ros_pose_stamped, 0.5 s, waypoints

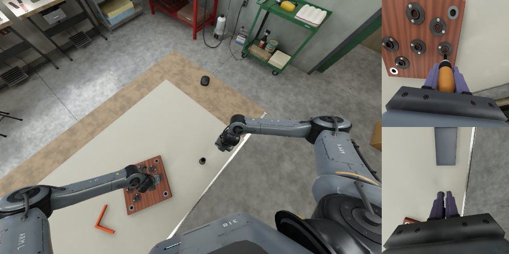R 321 -250 231, 0 1 -100, -77 -64 -1, 9. L 255 202 158, 1 0 -100, -4 -100 0, 31. Base. Camera 213 -17 1024, 35 -11 -93, -30 -95 0
right_pose: {position: {x: 0.3210, y: -0.2497, z: 0.2313}, orientation: {x: -0.906, y: 0.423, z: 0.000, w: 0.005}}
right_gripper: {position: 0.0091}
left_pose: {position: {x: 0.2550, y: 0.2023, z: 0.1576}, orientation: {x: 1.000, y: -0.018, z: 0.003, w: 0.001}}
left_gripper: {position: 0.0313}
base: {forward: 0.0000, left: 0.0000, turn_left: 0.000}

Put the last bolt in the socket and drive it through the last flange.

right_pose: {position: {x: 0.3211, y: -0.2501, z: 0.2317}, orientation: {x: -0.906, y: 0.423, z: 0.000, w: 0.005}}
right_gripper: {position: 0.0095}
left_pose: {position: {x: 0.2552, y: 0.2029, z: 0.1523}, orientation: {x: 1.000, y: -0.018, z: 0.007, w: 0.000}}
left_gripper: {position: 0.0003}
